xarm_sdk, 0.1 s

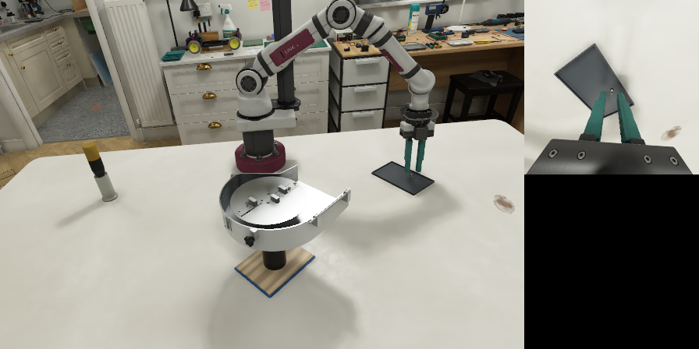R 155 450 33, 18 0 -98, 6 100 1, 20. Camera 993 50 613, -83 -4 -56, 1 100 -9
arm.set_servo_cartesian([154.8, 449.9, 33.3, 179.6, 10.3, 176.8])
arm.set_gripper_position(212)

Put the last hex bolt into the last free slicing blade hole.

arm.set_servo_cartesian([154.9, 449.8, 33.3, 179.6, 10.2, 177.3])
arm.set_gripper_position(128)
